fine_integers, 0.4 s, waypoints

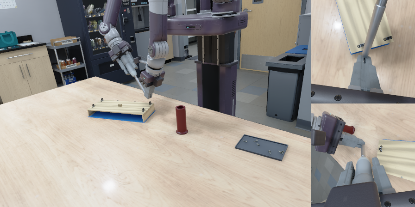R 434 -49 231, 1 65 -76, 59 -62 -52, 35. L 434 52 130, 0 -42 -91, -100 0 0, 2. Base. Camera 1031 804 487, -59 -70 -39, -73 67 -10
43379,-4900,23129,-23411,-7579,-2882,3541,43368,5226,12954,19767,-19801,4355,168,0,0,0

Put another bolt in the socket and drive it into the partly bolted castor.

43387,-4973,23224,-23442,-7556,-2866,0,43321,5269,12898,19775,-19806,4337,1568,-1,13,1
